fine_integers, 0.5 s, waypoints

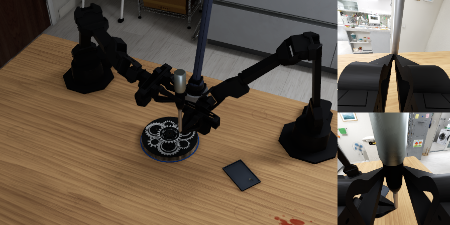R 394 102 355, 13 97 -20, 99 -13 -1, 29. L 385 105 207, 97 -22 -7, -22 -98 1, 1. Camera 1323 502 1231, -66 -31 -68, -41 91 -1
39445,10249,35531,-14616,-12755,-11906,2948,38505,10538,20738,21746,-2276,20314,105

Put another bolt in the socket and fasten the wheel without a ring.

39456,10248,35709,-14612,-12764,-11920,2483,38480,10550,20563,21833,-2240,20211,0
